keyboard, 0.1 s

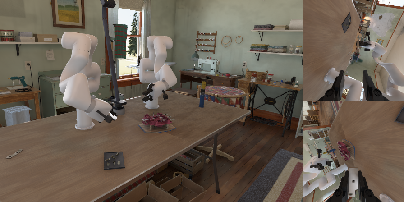R -199 403 1095, 57 54 62, -56 81 -20, 19. L -21 352 1338, -67 29 -68, 0 -92 -40, 40. Camera 1345, 1 28 96, 100 -3 0

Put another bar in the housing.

R> d12 r3 w18 i6 e2 x10 L> a8 r5 s6 i2 q1 j7
